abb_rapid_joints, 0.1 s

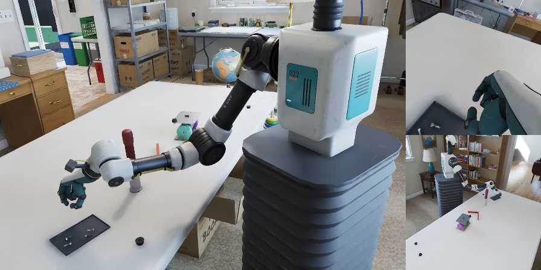R joints 21 18 78 -12 -65 76, 563 -443 66, 34 11 -93, 36 -93 3, 3, tips 18 34 106, 18 60 108, 6 43 74, -10 40 66, -21 39 60. Torso joints 357. Base. Camera 700 468 682, -52 -74 -43, -80 59 -4
MoveAbsJ [20.9,18.4,77.9,-11.6,-65.1,76.2], vmax, fine, tool0;
g_MoveTo 3.2;
Set_thumb [17.7,33.7,106.0];
Set_index [18.1,60.5,107.6];
Set_middle [6.2,43.3,74.3];
Set_ring [-9.8,40.3,65.9];
Set_little [-21.1,38.8,59.8];
Set_torso [356.6];
Set_base [0.0,0.0,0.0];

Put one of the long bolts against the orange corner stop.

MoveAbsJ [20.2,15.0,77.2,-13.1,-61.8,74.7], vmax, fine, tool0;
g_MoveTo 3.4;
Set_thumb [17.2,33.3,105.6];
Set_index [17.4,60.7,107.6];
Set_middle [6.1,43.3,74.5];
Set_ring [-9.9,40.3,65.4];
Set_little [-20.9,38.8,60.0];
